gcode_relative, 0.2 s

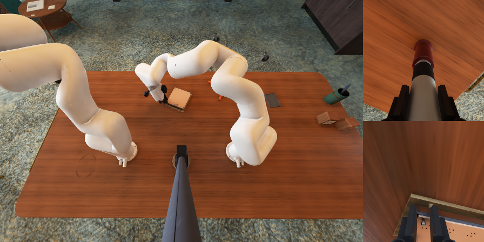R 398 117 53, -3 -31 -95, 100 -5 -1, 15. L 437 674 198, 0 0 -100, -53 85 0, 31. Camera -100 0 786, 42 0 -91, 0 -100 0

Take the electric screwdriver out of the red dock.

T1 G91 G1 X0.1 Y-0.1 Z0.9
T2 G91 G1 X0.2 Y-0.1 Z1.4 A0.0 B0.0 C0.0 S0.0
